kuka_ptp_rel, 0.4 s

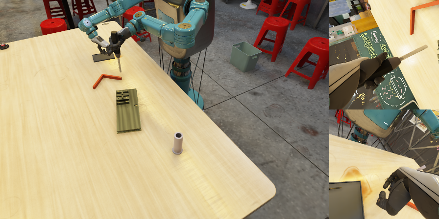R joints 72 20 -60 56 95 -93 -93, 531 -130 57, -1 0 -100, -55 84 0, 3, tips 18 34 106, 18 60 108, 7 44 74. L joints 100 47 -93 125 20 -88 15, 581 241 277, 58 70 -42, -76 65 5, 0, tips 67 -96 78, 21 -31 72, 5 -29 60. Torso joints 253. Base. Camera 839 1181 833, -36 -61 -71, -87 50 1

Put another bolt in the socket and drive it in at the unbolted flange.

R: PTP_REL {A1 -0.14, A2 2.99, A3 -0.63, A4 1.29, A5 1.95, A6 -9.66, A7 -11.88}
R: GRIP(3.3)
L: PTP_REL {A1 -0.01, A2 0.05, A3 0.00, A4 -0.01, A5 -0.01, A6 0.06, A7 0.00}
